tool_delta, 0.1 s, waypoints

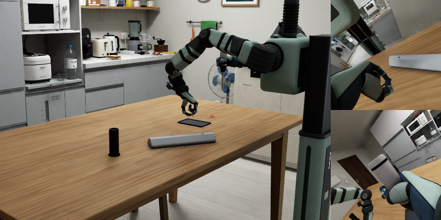R 276 242 2156, -63 4 -78, -78 1 63, 0, tips 13 43 99, 18 45 104, 4 34 99, -9 40 99. L 113 475 1919, -14 96 -24, -94 -5 34, 0, tips 15 -34 90, 16 -44 91, 6 -38 53, -9 -36 48. Base. Camera 1326, 0 23 97, 100 -1 0

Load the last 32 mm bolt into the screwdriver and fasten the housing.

R500500500500500500500t506525483i499476486m500502502r500499500 L500500500500500500500t501496498i501504498m500500500r500501500 B437606499
